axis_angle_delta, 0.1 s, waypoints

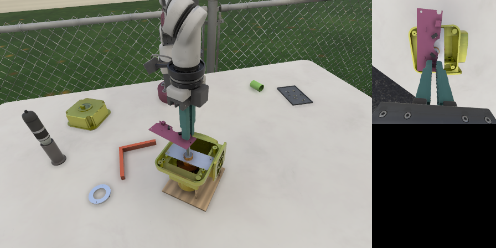R 514 -52 224, -2 -1 -100, -67 75 1, 8. Camera 866 -125 561, -74 15 -65, 22 97 -4

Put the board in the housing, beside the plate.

position: 2.2 1.8 -1.9; rotation: 0.06 -0.15 0.99 7.1; gripper: 0.7
